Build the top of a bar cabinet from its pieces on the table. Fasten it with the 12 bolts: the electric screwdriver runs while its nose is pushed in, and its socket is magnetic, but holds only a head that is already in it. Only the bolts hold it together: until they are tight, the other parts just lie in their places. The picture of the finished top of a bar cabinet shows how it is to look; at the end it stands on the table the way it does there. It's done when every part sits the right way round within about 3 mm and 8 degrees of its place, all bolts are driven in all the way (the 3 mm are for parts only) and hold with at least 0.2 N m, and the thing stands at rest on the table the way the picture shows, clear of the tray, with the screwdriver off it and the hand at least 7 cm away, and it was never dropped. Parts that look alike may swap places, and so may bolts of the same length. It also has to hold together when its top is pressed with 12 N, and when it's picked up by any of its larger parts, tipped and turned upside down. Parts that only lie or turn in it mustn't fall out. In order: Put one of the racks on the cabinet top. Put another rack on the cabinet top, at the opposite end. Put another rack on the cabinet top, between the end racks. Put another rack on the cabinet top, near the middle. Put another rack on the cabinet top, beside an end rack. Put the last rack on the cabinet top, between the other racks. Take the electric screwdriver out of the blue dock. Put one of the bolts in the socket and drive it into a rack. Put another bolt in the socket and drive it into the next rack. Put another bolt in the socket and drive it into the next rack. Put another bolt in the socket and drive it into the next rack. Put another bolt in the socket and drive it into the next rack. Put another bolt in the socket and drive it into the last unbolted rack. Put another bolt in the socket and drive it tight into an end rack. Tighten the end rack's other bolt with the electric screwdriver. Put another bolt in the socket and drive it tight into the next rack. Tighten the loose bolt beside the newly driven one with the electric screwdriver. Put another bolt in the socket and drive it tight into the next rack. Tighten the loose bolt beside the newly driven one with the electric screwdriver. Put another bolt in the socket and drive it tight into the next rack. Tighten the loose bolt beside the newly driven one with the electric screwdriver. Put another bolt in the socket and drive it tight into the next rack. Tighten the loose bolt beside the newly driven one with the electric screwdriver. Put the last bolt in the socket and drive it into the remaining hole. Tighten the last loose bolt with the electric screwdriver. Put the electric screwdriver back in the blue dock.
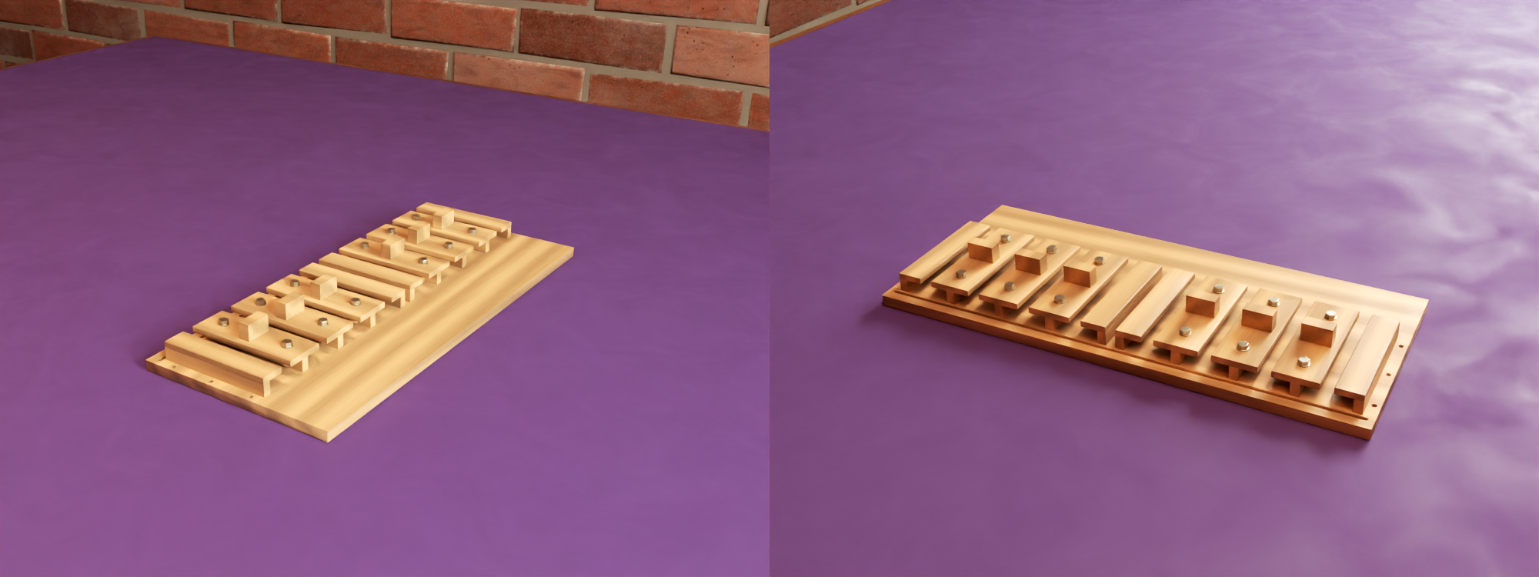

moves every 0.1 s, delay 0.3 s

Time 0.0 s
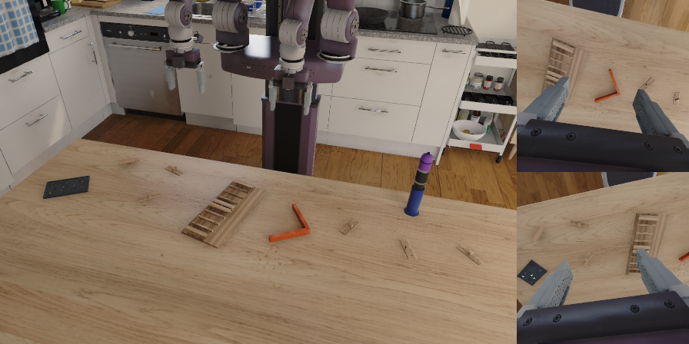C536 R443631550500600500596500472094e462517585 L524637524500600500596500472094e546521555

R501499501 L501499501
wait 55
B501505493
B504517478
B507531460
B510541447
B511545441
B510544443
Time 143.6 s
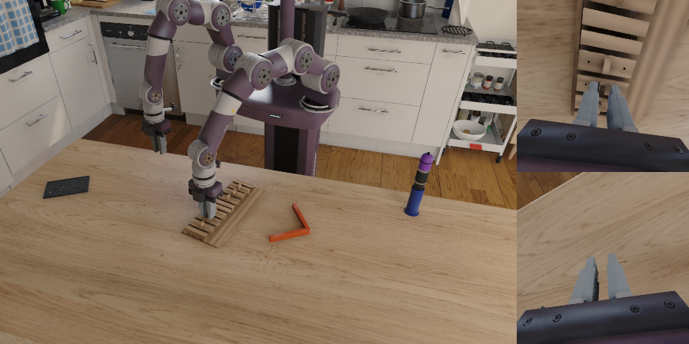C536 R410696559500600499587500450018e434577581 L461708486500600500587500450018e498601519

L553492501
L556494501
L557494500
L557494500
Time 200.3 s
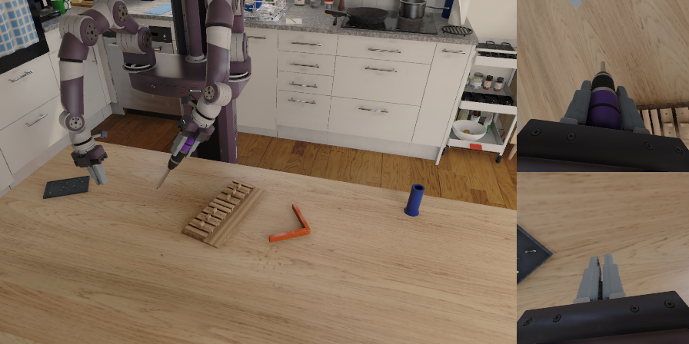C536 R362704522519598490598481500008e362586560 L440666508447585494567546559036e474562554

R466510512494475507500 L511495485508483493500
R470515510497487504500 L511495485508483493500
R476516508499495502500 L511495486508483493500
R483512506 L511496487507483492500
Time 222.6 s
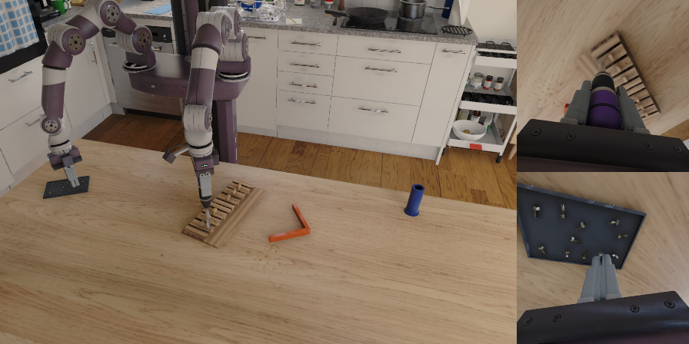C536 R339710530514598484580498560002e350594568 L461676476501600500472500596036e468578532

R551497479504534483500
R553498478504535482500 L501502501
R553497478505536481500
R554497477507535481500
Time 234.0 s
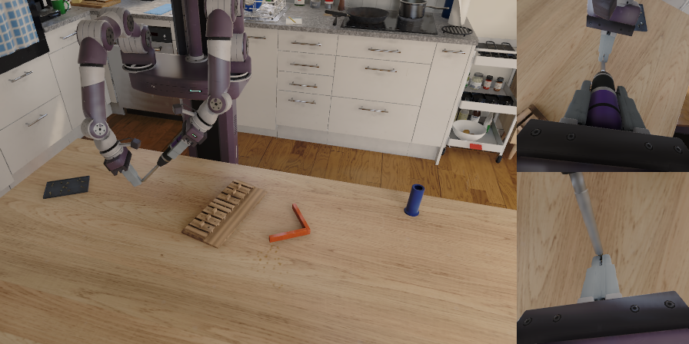C536 R399700515538592504511500401002e380588549 L430672519430571492489501599036e473568554

R500498504
R499497503
R498497501
R498497500
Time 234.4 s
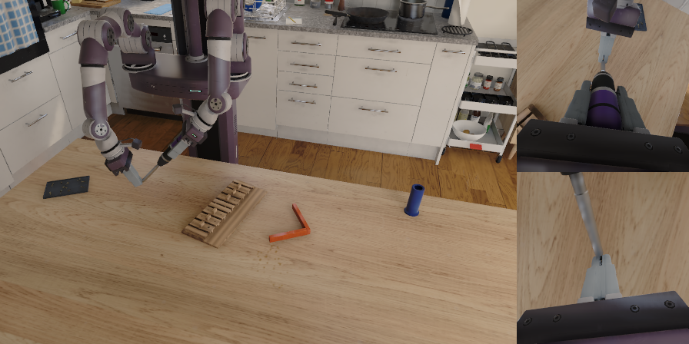C536 R400700516538592503511499401002e380587550 L430672519430571492489501599036e473568554

R500498499 L500499501496503500500
R501499500 L500499501490509499500
R502499501 L500499501487513498500
L500499502486514498500
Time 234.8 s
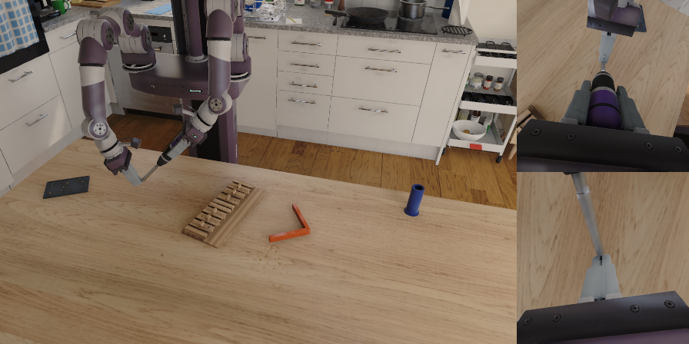C536 R399700516538592504511499401002e380587550 L430672519429570491491503600036e474569554

L500498502486514499500
L499498501486514499500
L499498501486514499500
L500498502486514499500
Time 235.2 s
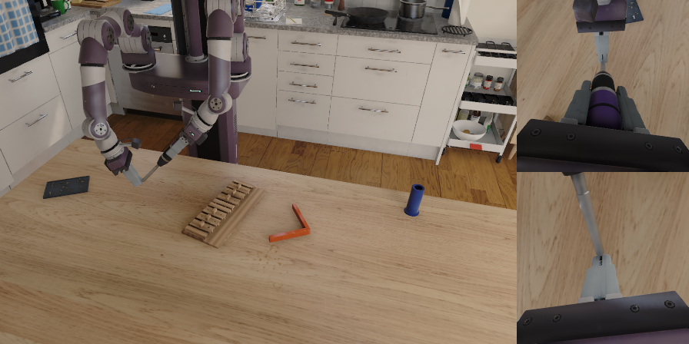C536 R400700516538592504511499401002e380587550 L430672519430571491510523597036e474569556

L500498502487515499500
L500498501486514499500
L500498501486514499500
L500498501487514499500
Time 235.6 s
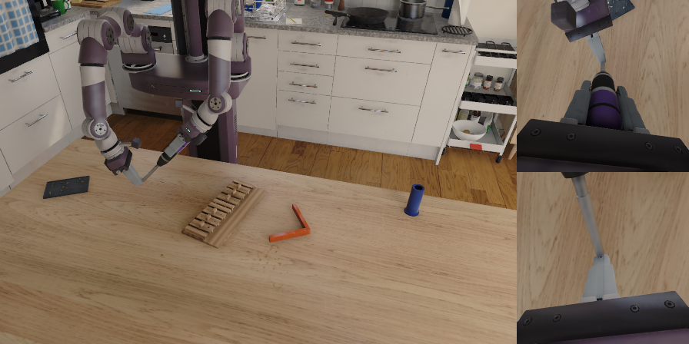C536 R400700516538592503511499401000e380587550 L430672519430570491530541586036e474570557

L500498502491510499500
L500498502
hold
hold
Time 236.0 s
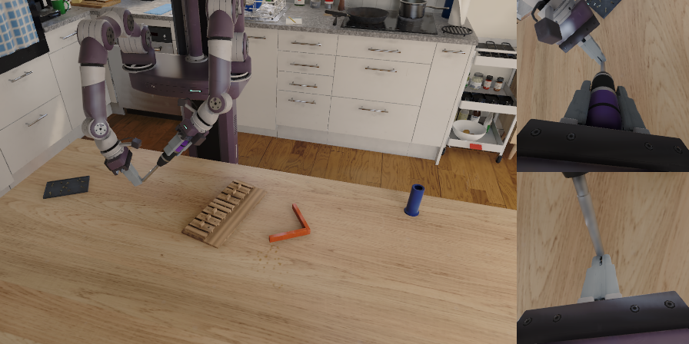C536 R400700516538592504511499401002e380587550 L430672519430570491546554571036e474571558

hold
L500498501500501500500
R500499501500500500514
R500500501500500500511
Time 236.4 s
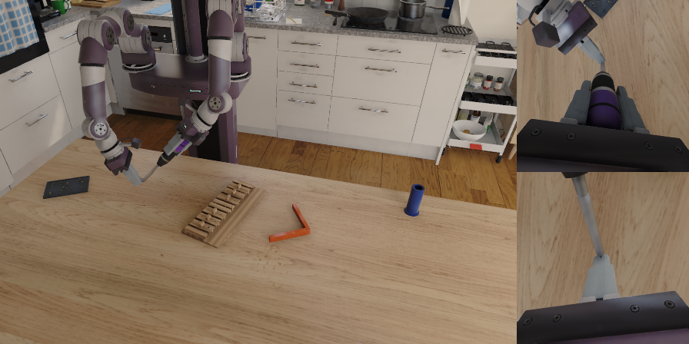C536 R400700516538592504511499401000e380587550 L430672519430571491546555570036e474571558

hold
hold
hold
R498501501
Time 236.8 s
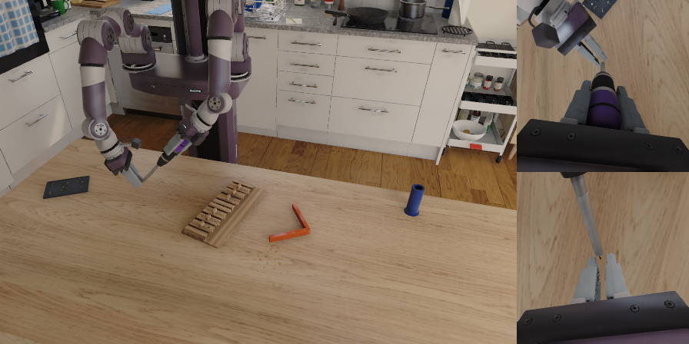C536 R400700516538592504511500401011e380587550 L429672519430571492547554570036e474571558

R494504501
R492507501
R492508500
R494506500
R497502501
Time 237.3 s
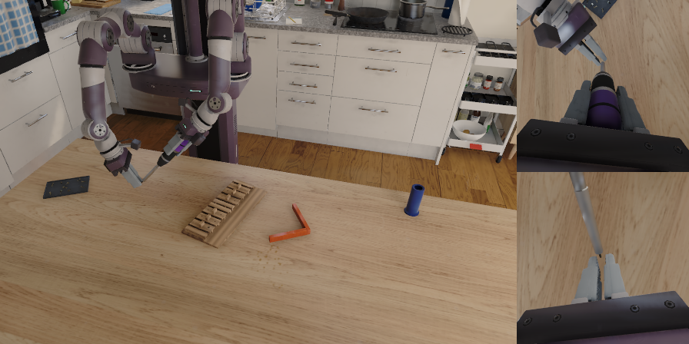C536 R398702516538592504511500401011e379589549 L430672519430571492547554570036e474571558

hold
hold
hold
hold
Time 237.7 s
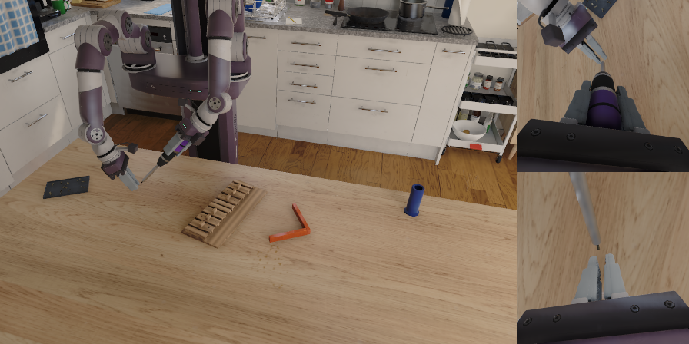C536 R396704515538592504511500401011e378591549 L429672519430571492547554570036e474571558

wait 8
R500499501500500500503
R495499502501504502500 L502498500501499500500
R488499504503509503497 L504497499502498499500
R478499507507518505500 L507495497503496497500
R467499510510526507500 L509493494505494496500
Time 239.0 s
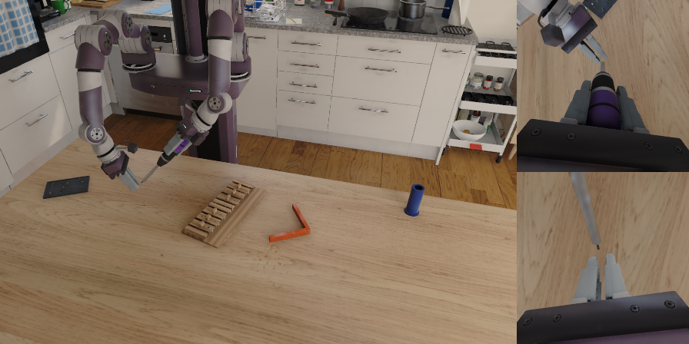C536 R396704516537593504509500400014e378590549 L430672519430571492547554570036e474571558

R458499512511533510500 L512492491507493494500
R454499514512537511500 L514492489509491492500
R454499514511539511500 L516492487509489491500
R455498515510540512500 L517492486509488491500
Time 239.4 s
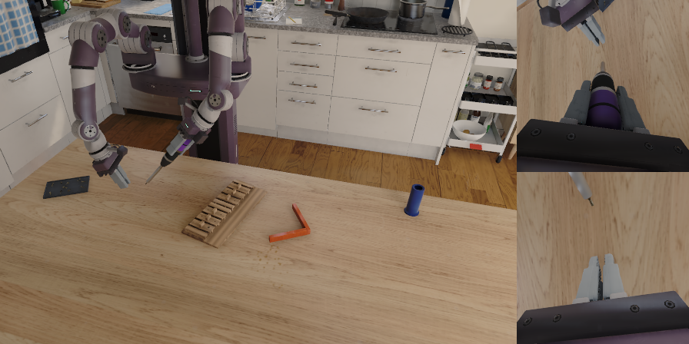C536 R383704519530595503473512404009e372588550 L434670516435576493544545577036e474567557

R455499514509540512500 L518492486509487490500
R454500513508540512500 L518492486509487490500
R455502512506540512500 L517493485508486490500
R456502510505540513500 L516493485507486490500
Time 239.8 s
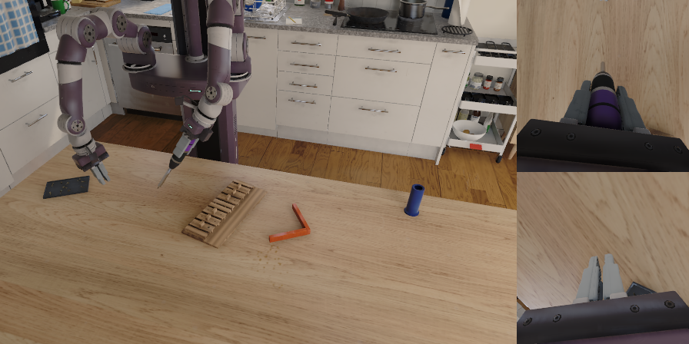C536 R364703524517598504424516437009e363585553 L441667510448585494535528589036e474562555

R459505509504535511500 L516494485506486490500
R463509509502527509500 L517494484506486490500
R468513509501517506500 L517495484506486490500
R473515508500508504500 L516495485505485489500
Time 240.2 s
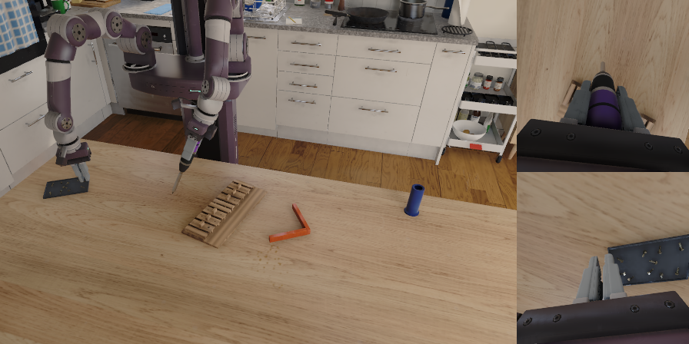C536 R345705528505600506401505488009e356586555 L448665504462592495519513597036e474559552

R480514506500503502500 L515495485504485489500
R486510505 L515496485504485490500
R492505503 L515498486504485490500
L515500486503485490500
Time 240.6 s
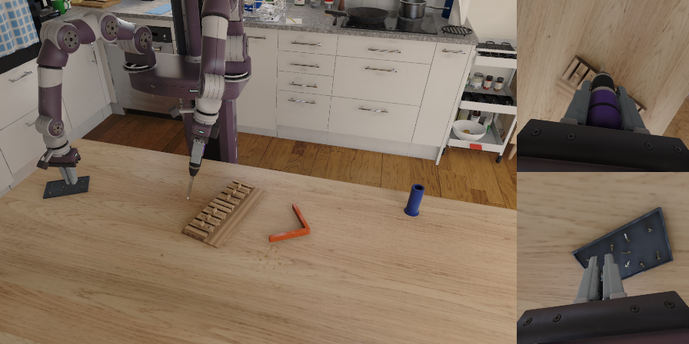C536 R334711531500600506400500505009e349592556 L455663497478598497499503600036e473558549

L515501487502487491500
L515503488501490492500
L514505490500492494500
L511506492500494495500
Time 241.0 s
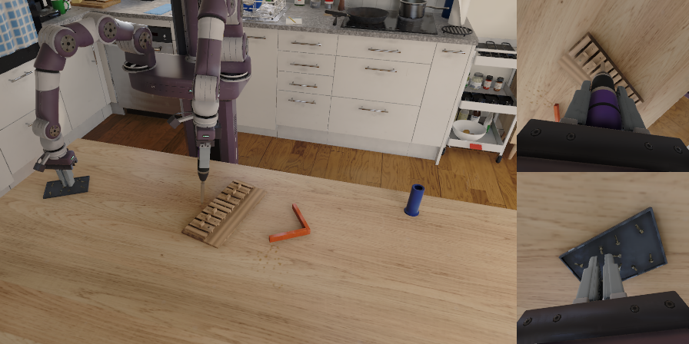C536 R332712532500600506400500505009e348593556 L461664491492600499479499598036e471561544

L508505495
L506503498500499499500
L503501500
hold
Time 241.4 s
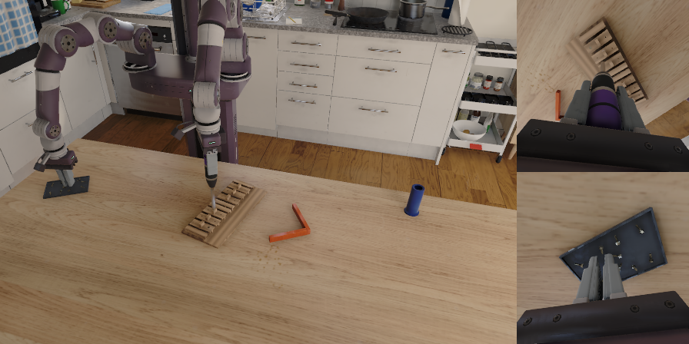C536 R332712532500600506400500505009e348593556 L466667487500600500470500595036e472565541

hold
hold
L501498501
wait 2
L500498501
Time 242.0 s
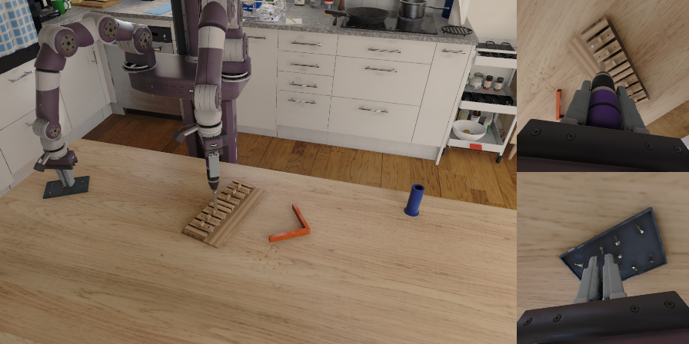C536 R332712532500600506400500505009e348593556 L467668487500600500470500595036e472565540

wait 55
R500500501 L500500500
R500502501500501500500 L500502498
R500503501 L499505496
R500503501500501500500 L498507495
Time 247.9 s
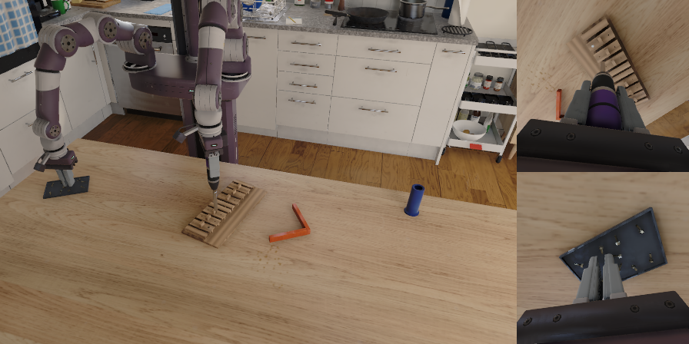C536 R332712532500600506400500505009e348593556 L467668487500600500470500595036e472566540

R500504501 L498507495
R500504502500501500500 L498505497
R500504502 L499503498
R500504501499501500500 L500502500
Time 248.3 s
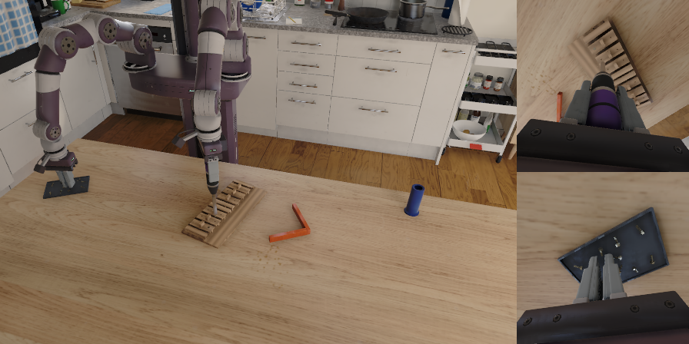C536 R332714532500600507400500506009e348595556 L466671484500600500470500595036e471569537

R500504500 L501501501
R501503501 L500501502
L500500501
R501501502 L500500501
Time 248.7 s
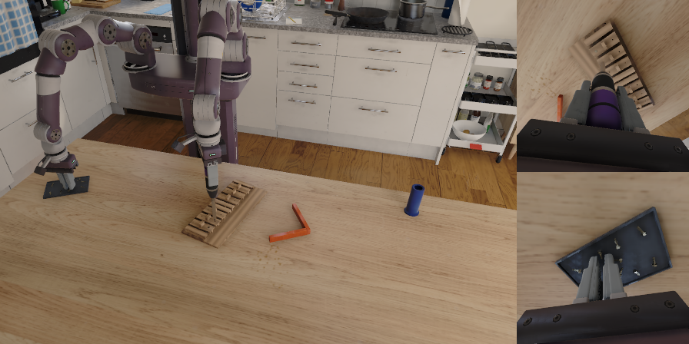C536 R331716532500600506400500507009e347597556 L466673484500600500470500595036e471571537

R500501501
R500501501
R500501501
hold
